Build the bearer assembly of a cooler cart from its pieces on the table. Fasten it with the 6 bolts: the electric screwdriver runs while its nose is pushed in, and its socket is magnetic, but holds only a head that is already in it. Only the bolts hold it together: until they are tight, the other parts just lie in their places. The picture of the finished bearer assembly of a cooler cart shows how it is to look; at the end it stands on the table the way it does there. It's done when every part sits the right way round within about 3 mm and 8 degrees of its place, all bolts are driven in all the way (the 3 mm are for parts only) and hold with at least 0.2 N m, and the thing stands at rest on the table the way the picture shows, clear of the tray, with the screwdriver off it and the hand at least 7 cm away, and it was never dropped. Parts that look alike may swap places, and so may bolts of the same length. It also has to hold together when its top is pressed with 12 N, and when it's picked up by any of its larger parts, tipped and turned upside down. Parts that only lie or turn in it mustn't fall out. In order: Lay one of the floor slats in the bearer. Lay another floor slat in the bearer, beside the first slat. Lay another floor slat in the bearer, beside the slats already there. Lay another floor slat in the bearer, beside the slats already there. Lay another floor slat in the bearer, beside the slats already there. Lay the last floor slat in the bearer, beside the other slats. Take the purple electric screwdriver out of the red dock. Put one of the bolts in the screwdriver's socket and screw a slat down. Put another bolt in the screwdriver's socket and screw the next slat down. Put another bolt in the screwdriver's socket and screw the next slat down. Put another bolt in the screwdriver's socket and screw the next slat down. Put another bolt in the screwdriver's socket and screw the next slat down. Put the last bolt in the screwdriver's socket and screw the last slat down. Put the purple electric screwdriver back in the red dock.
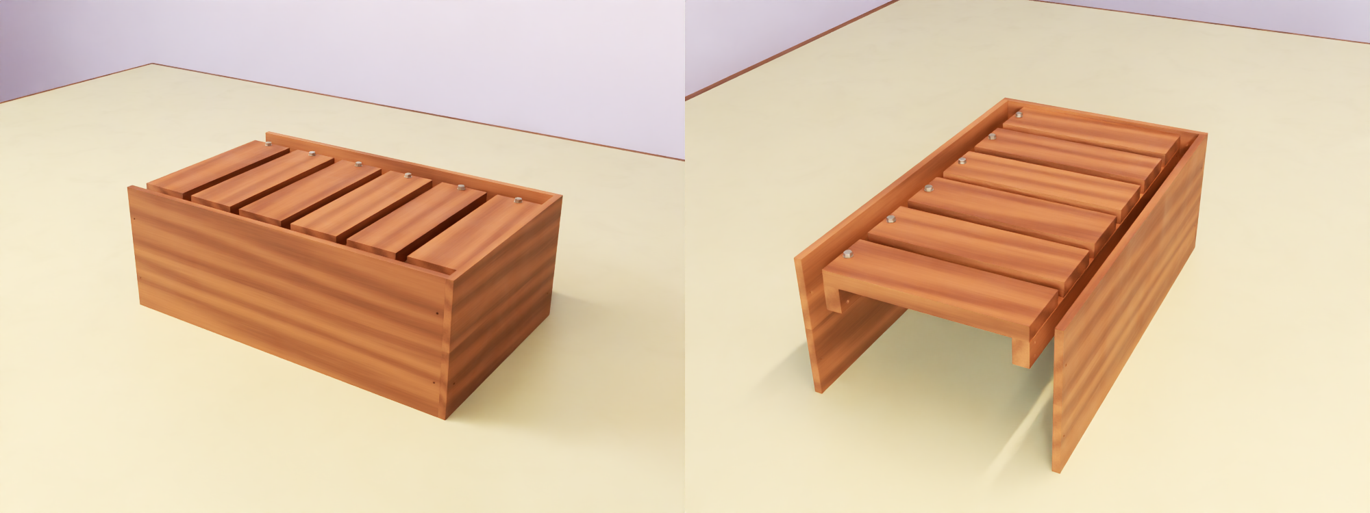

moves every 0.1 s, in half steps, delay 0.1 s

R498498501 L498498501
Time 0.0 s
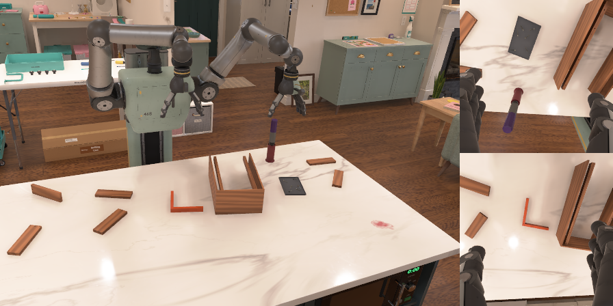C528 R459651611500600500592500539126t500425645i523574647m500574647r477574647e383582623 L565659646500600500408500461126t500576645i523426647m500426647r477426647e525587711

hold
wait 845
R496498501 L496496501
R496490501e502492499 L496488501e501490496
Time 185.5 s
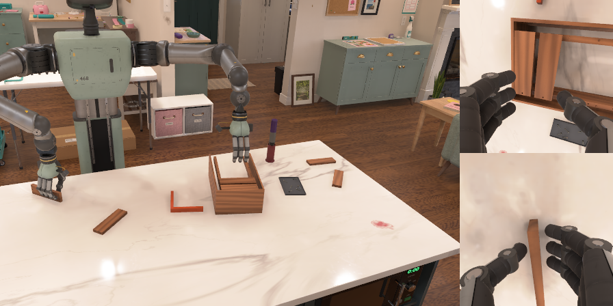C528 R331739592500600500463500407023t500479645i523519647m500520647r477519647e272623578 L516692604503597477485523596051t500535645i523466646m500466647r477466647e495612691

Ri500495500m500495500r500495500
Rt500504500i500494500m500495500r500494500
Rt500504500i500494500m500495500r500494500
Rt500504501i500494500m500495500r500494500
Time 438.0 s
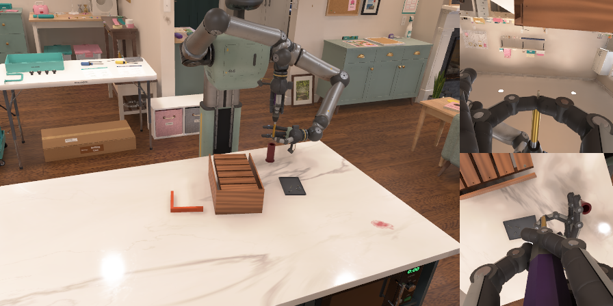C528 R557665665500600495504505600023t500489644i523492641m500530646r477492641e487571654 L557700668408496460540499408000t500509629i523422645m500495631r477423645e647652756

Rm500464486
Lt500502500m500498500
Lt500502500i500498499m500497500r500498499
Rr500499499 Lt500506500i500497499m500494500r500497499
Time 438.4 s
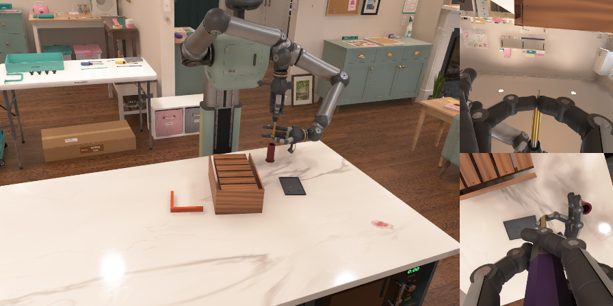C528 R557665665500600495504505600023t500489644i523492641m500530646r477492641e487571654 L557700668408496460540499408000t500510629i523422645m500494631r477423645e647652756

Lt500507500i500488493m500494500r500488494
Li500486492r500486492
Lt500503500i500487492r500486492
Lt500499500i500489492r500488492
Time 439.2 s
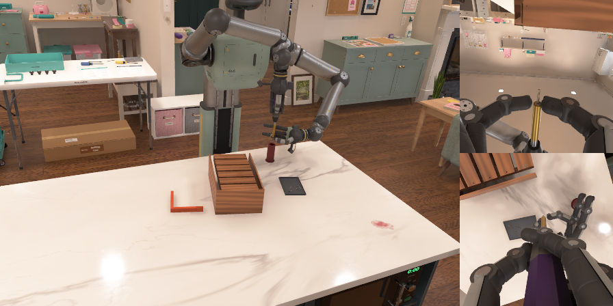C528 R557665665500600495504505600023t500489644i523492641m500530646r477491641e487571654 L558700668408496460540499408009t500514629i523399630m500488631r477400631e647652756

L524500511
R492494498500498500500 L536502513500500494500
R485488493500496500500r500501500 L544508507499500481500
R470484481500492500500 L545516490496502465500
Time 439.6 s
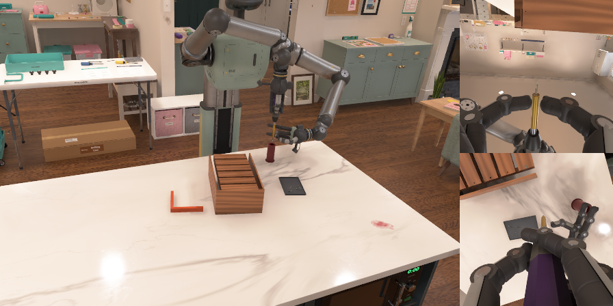C528 R557664664500600495503505600023t500489644i523492641m500530646r477491641e487571653 L564701670408499460540498408008t500514629i523398629m500488631r477397629e648649759

R450482466500486500500 L536526469493506448500
R430490450502482499500e429492485 L529534452491512433500
R417502437502478499500 L527538445492516422500
R417520437500476500500 L526540443493520420500
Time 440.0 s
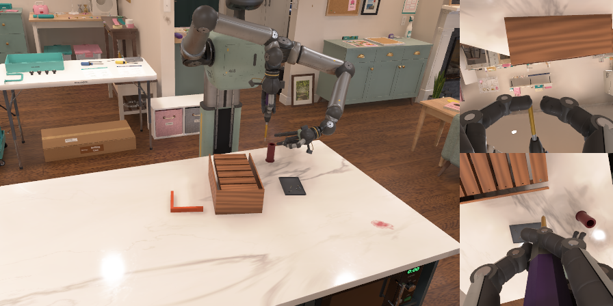C528 R546663656501600496492504600023t500489644i523492641m500530646r477492641e475569651 L573708662413535464529477407008t500514629i523397629m500488631r477397629e651639754

R422538445499476502500 L526542443495526419500e481436390
R440550457500480500500e454528480 L527544445499530420500
R461552470500484500500 L527542444503534421500
R477544485500490500500 L522540442508538425500
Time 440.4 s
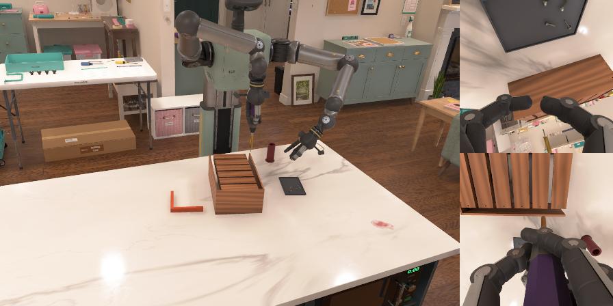C528 R531672644502600496476504597023t500490644i523492641m500530646r477492641e460574646 L579719650441577477493467406008t500514629i523397629m500488631r477397629e647626733

R487530496 L520544441511540428500
R494514500 L517544443514540433500
R497504503498500499500 L514546446517538438500
L509548455514530452500e365528401
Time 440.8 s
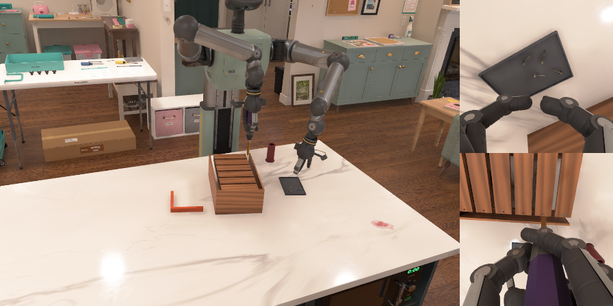C528 R529678642502600496473504596023t500490644i523492641m500530646r477492641e459578644 L586729637483599497453489413008t500514629i523397629m500488631r477397629e626616702

R499496502 L502548471510520467500e399554438
R501498502e504500499 L499544489505510483500
R503498505 L498534499502504492500
L496520505
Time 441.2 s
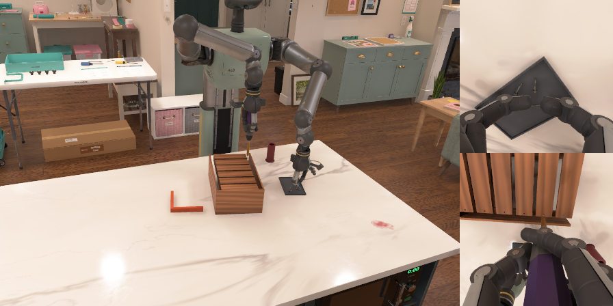C528 R529679642502600496473505596023t500490644i523492641m500530646r477492641e459577643 L587739631504600505441506420008t500514629i523397629m500488631r477397629e605623688

L497504503e496516499
Rr500500501
hold
hold
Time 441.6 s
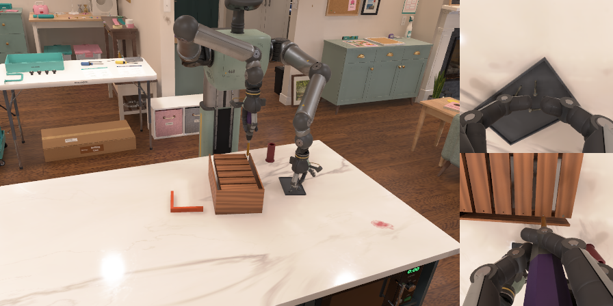C528 R529679643502600496473505596023t500490644i523492641m500530646r477492641e459578644 L587740632505600505441507420008t500514629i523397629m500488631r477397629e604626687

Rr500499500
Rr500499499
hold
hold
L499498502
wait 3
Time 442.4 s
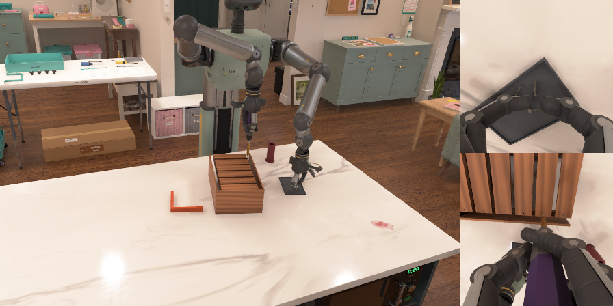C528 R529679642502600496473505596023t500489644i523492641m500530646r477491641e459577644 L587740631505600505441507420008t500514629i523397629m500488631r477397629e604626687

hold
hold
hold
hold
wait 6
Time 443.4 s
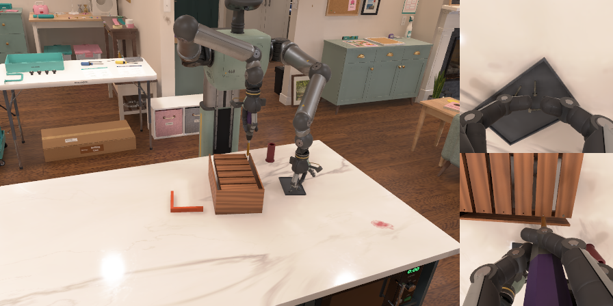C528 R529679642502600496473505596023t500489644i523492641m500530646r477492641e459577644 L587740631505600505441507420008t500514629i523397629m500488631r477397629e604627687

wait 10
R499498502
R499502502
R501506504
R501506502r500501500
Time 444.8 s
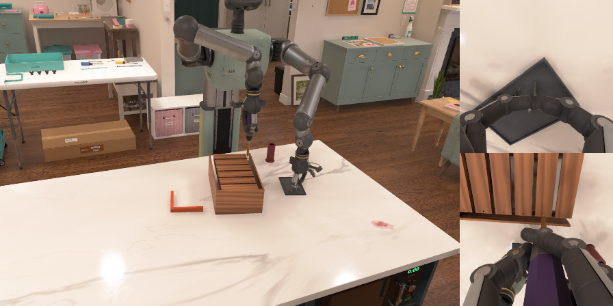C528 R529679642502600496473505596023t500489644i523492641m500530646r477491641e459578644 L587740631505600505441507420008t500514629i523397629m500488631r477397629e604627687

R499506502
R499504502
R499504504
R499502504
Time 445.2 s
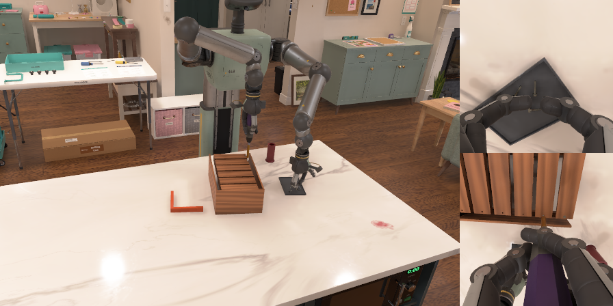C528 R529681642502600496473505596023t500490644i523492641m500530646r477492641e460579643 L587740631505600505441507420008t500514629i523397629m500488631r477397629e604627687

R499500504
R499498502
R499500502
R499500504
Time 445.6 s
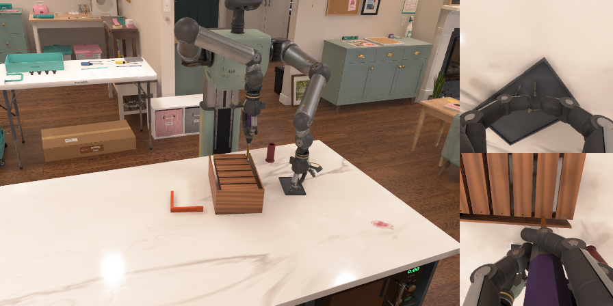C528 R529682642502600496473505596023t500490644i523492641m500530646r477492641e460579643 L587740631505600505441507420008t500514629i523397629m500488631r477397629e604626687

hold
R499500504
R499502502
R499504502
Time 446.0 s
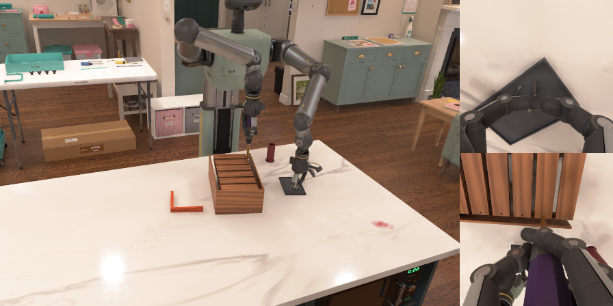C528 R529683643502600496473505596023t500490644i523492641m500530646r477492641e460580643 L587740631505600505441507420008t500514629i523397629m500488631r477397629e604626687

R499504502r500500501
R499506504
R499504504
hold
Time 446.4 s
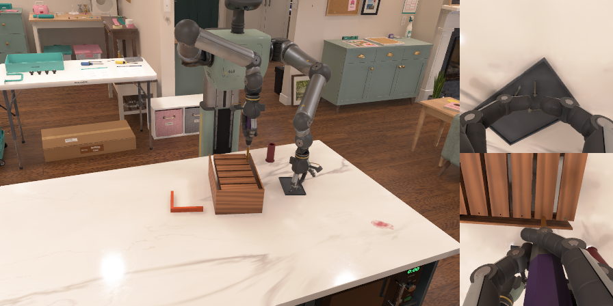C528 R529685643502600496473505596023t500489644i523492641m500530646r477492642e460581642 L587740631505600505441507420008t500514629i523397629m500488631r477397629e604626687

Rr500499499
hold
R499498502
hold
Rm500464485
R499502504
R499506504
R499508502
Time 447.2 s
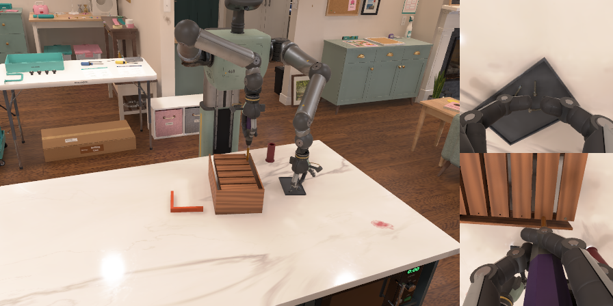C528 R529685643502600496473505596023t500489644i523492641m500530646r477491641e460581642 L587740631505600505441507420008t500514629i523397629m500488631r477397629e604627687

R499508502
hold
R499508502r500501500
hold
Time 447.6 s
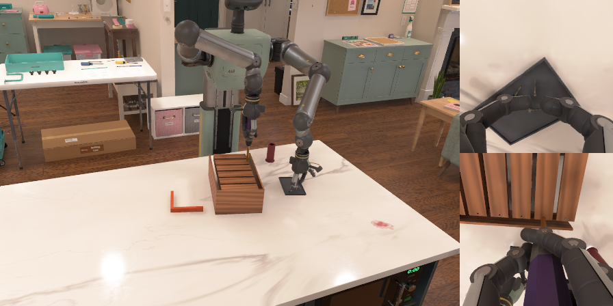C528 R529686643502600496473505596023t500489644i523492641m500530646r477491641e461582642 L587740632505600505441507420008t500514629i523397629m500488631r477397629e603627687

Ri500499499
R499508504
hold
Rr500500501
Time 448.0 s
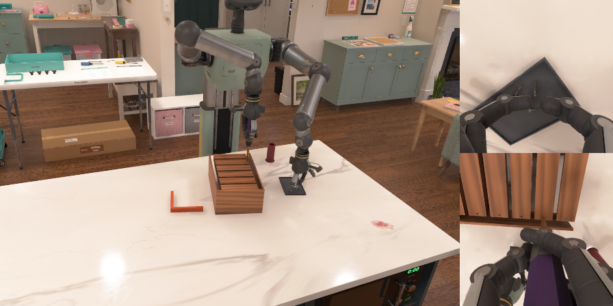C528 R529686643502600496473505596023t500490644i523491641m500530646r477492641e461582641 L587740632505600505441507420008t500514629i523397629m500488631r477397629e603627687

R498508501
R498510501
hold
Ri500500501
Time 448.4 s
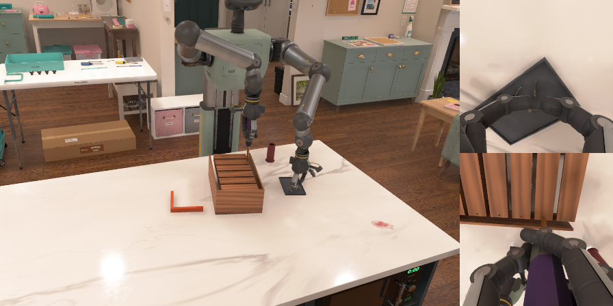C528 R529686643502600496473505596023t500490644i523491641m500530646r477492642e461582641 L587740632505600505441507420008t500514629i523397629m500488631r477397629e603627687

hold
Rr500499499
Ri500499499m500464486
hold
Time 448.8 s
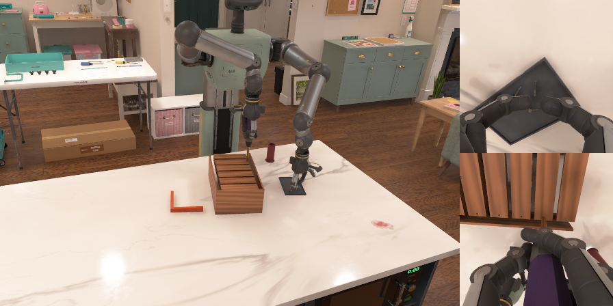C528 R529686642502600496473505596023t500490644i523492642m500530646r477492642e461582641 L587740632505600505441507420008t500514629i523397629m500488631r477397629e603627687

R499510504
hold
hold
hold
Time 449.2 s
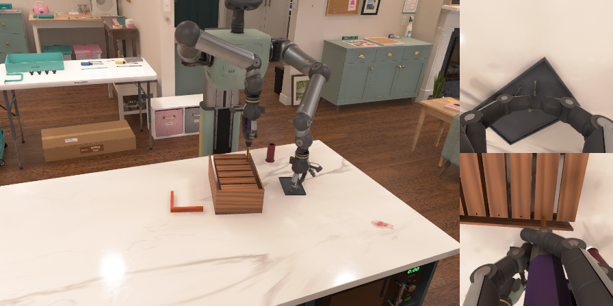C528 R529687643502600496473505596023t500490644i523491641m500530646r477491641e461582641 L587740632505600505441507420008t500514629i523397629m500488631r477397629e603627687

hold
hold
hold
R498510501
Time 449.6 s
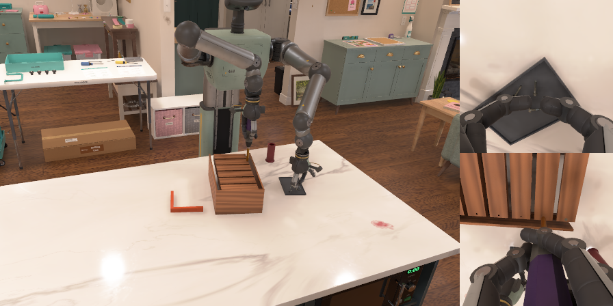C528 R529687643502600496473505596023t500490644i523491641m500530646r477491641e461582641 L587740632505600505441507420008t500514629i523397629m500488631r477397629e603627687

hold
hold
hold
hold
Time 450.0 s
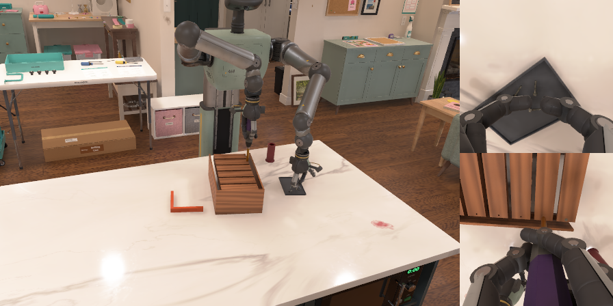C528 R529687643502600496473505596023t500490644i523491641m500530646r477491641e461583641 L587740632505600505441507420008t500514629i523397629m500488631r477397629e603627687

R499510504
hold
hold
hold
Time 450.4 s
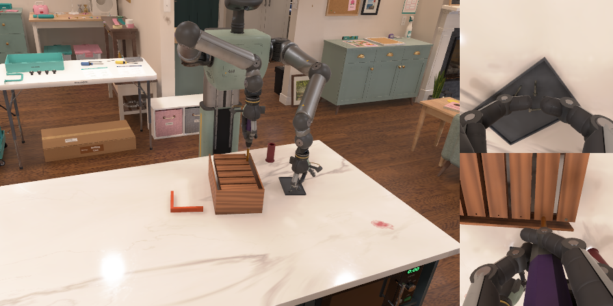C528 R529687643502600496473505596023t500490644i523491641m500530646r477491641e461583641 L587740632505600505441507420008t500514629i523397629m500488631r477397629e603627687

hold
hold
R498510501
hold
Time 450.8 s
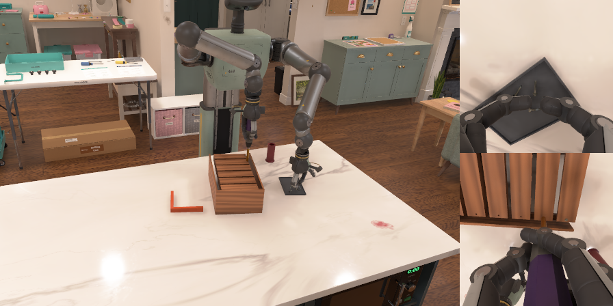C528 R529687643502600496473505596023t500490644i523491641m500530646r477491641e461583641 L587740632505600505441507420008t500514629i523397629m500488631r477397629e603627687

hold
R499510504
hold
hold
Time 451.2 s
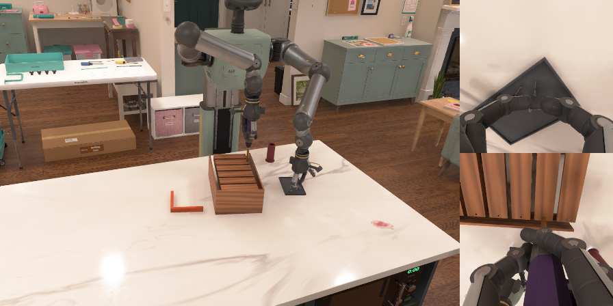C528 R529688643502600496473505596023t500490644i523491641m500530646r477491641e461583641 L587740632505600505441507420008t500514629i523397629m500488631r477397629e603627687

hold
hold
R498510501
R498510501500500500500i500501501
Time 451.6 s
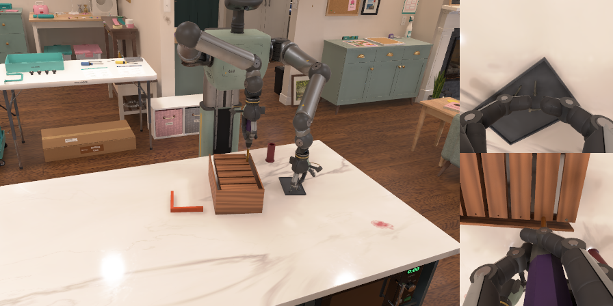C528 R529688643502600496472505596023t500490644i523491640m500530646r477491641e461583641 L587740632505600505441507420008t500514629i523397629m500488631r477397629e603627687

Rr500501501
hold
Ri500499500
hold
Rr500500499
R497508503
R498504501i500499499
R498496501r500501501
R497486503
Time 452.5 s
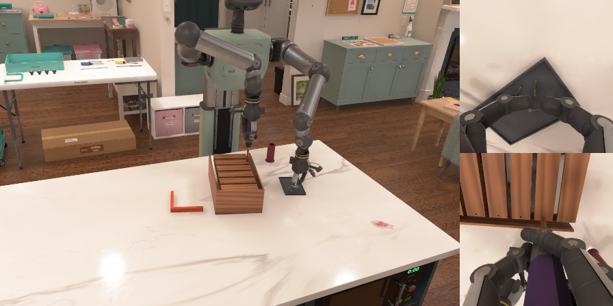C528 R529688642502600496472505596023t500490644i523492642m500530646r477491640e461583641 L587740632505600505441507420008t500514629i523397629m500488631r477397629e603627687

R497474503
R499460502
R501458504
R501470504
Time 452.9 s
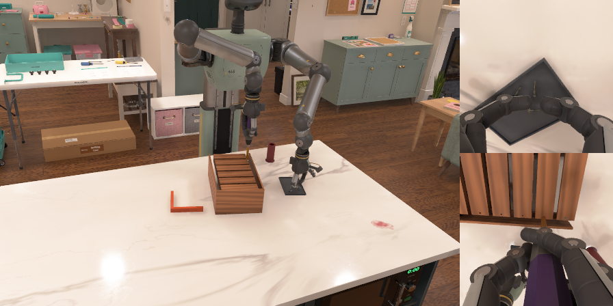C528 R529682642502600496472505596023t500489644i523492641m500530646r477492641e459579643 L587740631505600505441507420008t500514629i523397629m500488631r477397629e604626687

R501482502
hold
hold
hold
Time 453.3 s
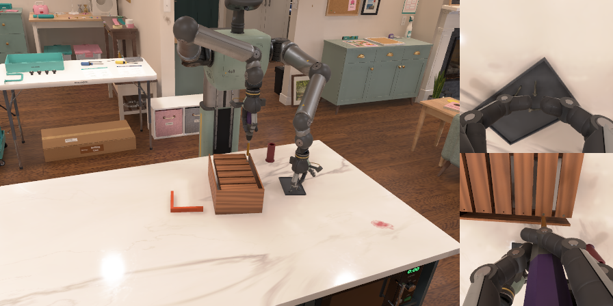C528 R529679643502600496472505596023t500489644i523492641m500530646r477492641e459579643 L587740631505600505441507420008t500514629i523397629m500488631r477397629e604626687

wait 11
Rr500499500
hold
hold
hold
hold
hold
Rr500500499
hold
hold
hold
hold
hold
Rr500501501
hold
hold
Rr500499500
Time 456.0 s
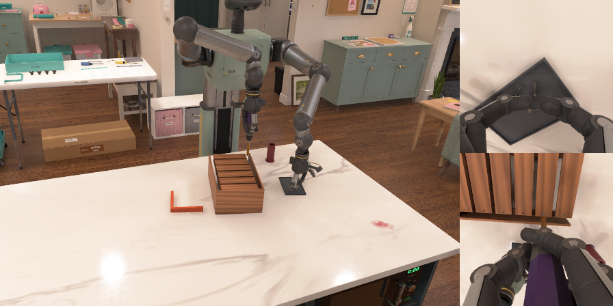C528 R529679642502600496472505596023t500489644i523492641m500530646r477491641e459579643 L587740631505600505441507420008t500514629i523397629m500488631r477397629e604626687

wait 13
L501506504500498500500
L500514506499494502500
L500522506501492502500
L503526505501490502500
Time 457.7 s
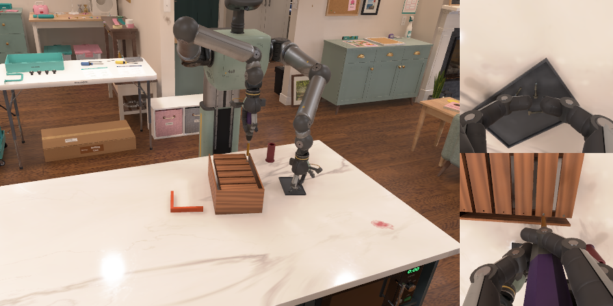C528 R529679642502600496472505596023t500489644i523492641m500530646r477491641e459579643 L587743632504600505443506418008t500514629i523397629m500488631r477397629e604628687

Rr500499499 L500524506
L500514506500496500500
L499504502
L499504502
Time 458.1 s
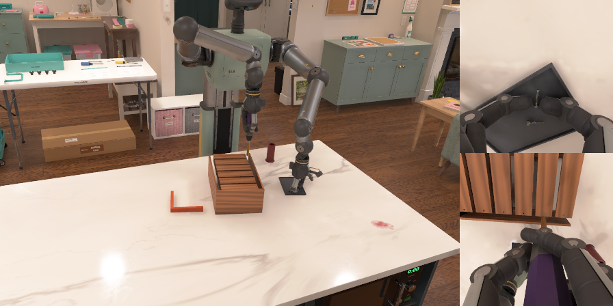C528 R529679642502600496472505596023t500489644i523492641m500530646r477491641e459579643 L587747632503600506447507416008t500513629i523397629m500488631r477397629e603632687

hold
Rr500501500 L501504504t500501501
Lt500502501
hold
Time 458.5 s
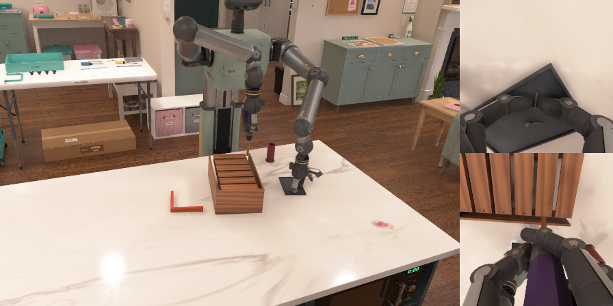C528 R529679643502600496472505596023t500489644i523492641m500530646r477491641e459579643 L587747632503600506447506416007t500512628i523397629m500488631r477397629e602632687

Lt500499502m500503500
Lt500497501m500505500
Lm500505500
Lt500497501m500505500
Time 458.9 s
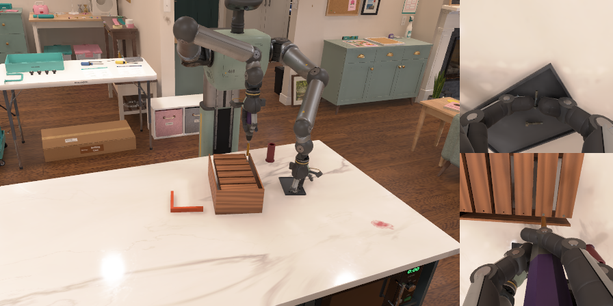C528 R529679643502600496472505596023t500489644i523492641m500530646r477491641e459579643 L587747632503600506447506416002t500511628i523397629m500491631r477397629e602632687

Lt500497501m500504500
hold
Lt500501500i500501501m500502499
Lt500500499i500504503m500505497r500503502
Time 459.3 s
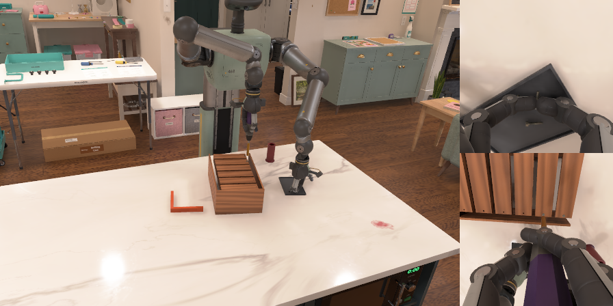C528 R529679643502600496472505596023t500489644i523492641m500530646r477491641e459579643 L587747632503600506447506415000t500509628i523397629m500494631r477397629e602632687

Li500505504r500505504
Lt500498500i500506505r500506505
Lt500498500r500506505
Rt500525485 Li500505504r500506505
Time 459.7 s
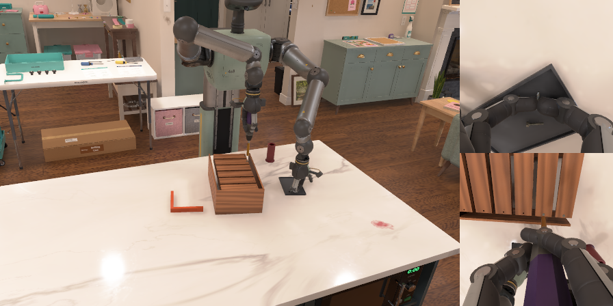C528 R529679643502600496472505596023t500489644i523492641m500530646r477491641e459579643 L587747632503600506447506416000t500509627i523403633m500495629r477403634e602632687

Li500506504m500505498r500506504
Lt500497499i500507504
Li500507504m500506497r500504503
Lt500496499i500506504m500507497r500506504
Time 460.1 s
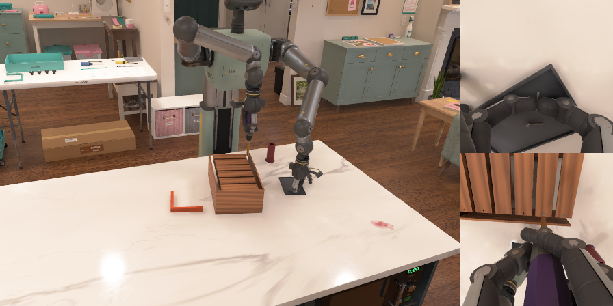C528 R529679643502600496472505596023t500489644i523492641m500530646r477491641e459579643 L587747632503600506447506416000t500509628i523410638m500495630r477409638e602632687

Li500505503
Lt500496498i500506503r500503502
Li500507504r500503502
Lr500503502
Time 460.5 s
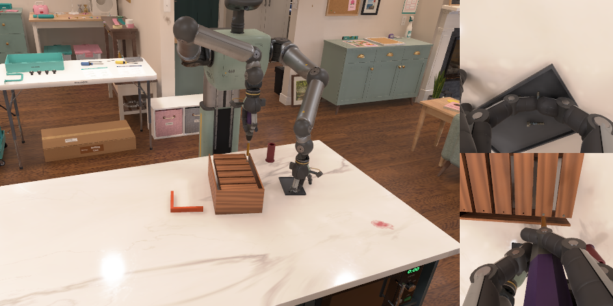C528 R529679643502600496472505596023t500489644i523492641m500530646r477491641e459579643 L588747632503600506447507416000t500509628i523414640m500495630r477411640e602632687

Lr500502501
Li500506503
Li500507504r500502501
Lm500505497r500503502
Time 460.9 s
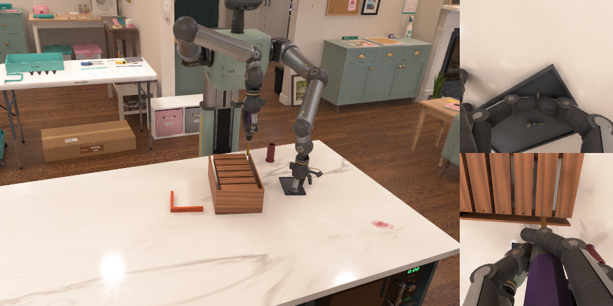C528 R529679643502600496472505596023t500489644i523492641m500530646r477491641e459579643 L588747633504600506447507416000t500509628i523414641m500495630r477412640e602632687

Lt500498499i500504502m500503498r500502501
Li500501501r500500499
Rr500501501 Li500499500r500498499
Lt500497499m500504498r500501500
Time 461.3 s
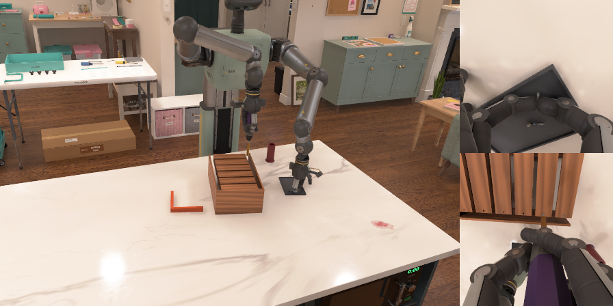C528 R529679643502600496472505596023t500489644i523492641m500530646r477491641e459579643 L588747632504600507447508416000t500509628i523414641m500495630r477412640e602632687

Li500502501m500505498
Lt500497498i500502501r500501500
Lt500496498i500503501m500507497r500505503
Rr500499500 Li500505503r500507504
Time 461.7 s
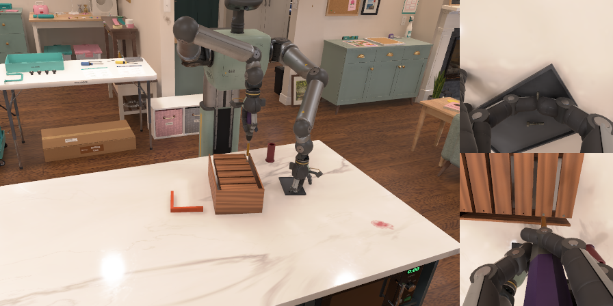C528 R529679643502600496472505596023t500489644i523492641m500530646r477492641e459579643 L588747632504600506447507416000t500509628i523413641m500495630r477412640e602632687

Li500506503m500506497
R505494506 L499502504t500498499i500504502m500503499r500504502
R514490510 L499500504i500501500r500502501
R527484521 L497492503i500499499r500499500
